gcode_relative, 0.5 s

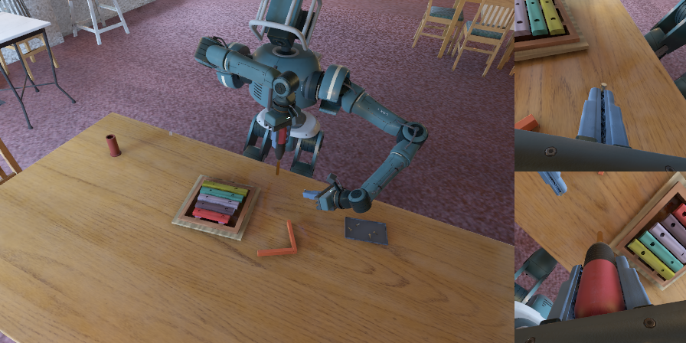R 370 132 1054, 0 -1 -100, 89 -45 0, 35. L 359 251 851, -22 -86 -47, -94 31 -11, 2. Base. Camera 1203 427 1718, -67 -30 -67, -43 90 3

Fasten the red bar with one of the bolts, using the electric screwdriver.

T1 G91 G1 X0.4 Y-0.1 Z-5.0 A0.0 B0.0 C0.0 S0.0
T2 G91 G1 X12.4 Y-83.0 Z2.9 A-15.0 B10.6 C0.6 S0.0
